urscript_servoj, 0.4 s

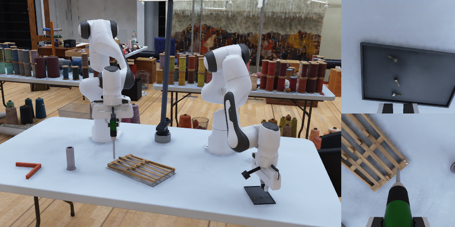R joints 32 -16 -2 153 -1 43 -172, 411 -157 229, 1 0 -100, 39 -92 0, 32. L joints 6 31 -28 128 31 28 68, 544 585 54, 0 1 -100, -91 -42 0, 12. Camera 1976 465 808, -93 -20 -30, -21 98 2
servoj([0.5589, -0.2736, -0.0338, 2.6653, -0.0198, 0.7458, -3.0008]) # right
rq_move(152) # right
servoj([0.1090, 0.5399, -0.4900, 2.2334, 0.5428, 0.4822, 1.1945]) # left
rq_move(218) # left

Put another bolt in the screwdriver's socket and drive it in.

servoj([0.5603, -0.2729, -0.0355, 2.6663, -0.0157, 0.7449, -3.0051]) # right
rq_move(254) # right
servoj([0.1072, 0.5534, -0.4855, 2.2301, 0.5601, 0.4751, 1.2151]) # left
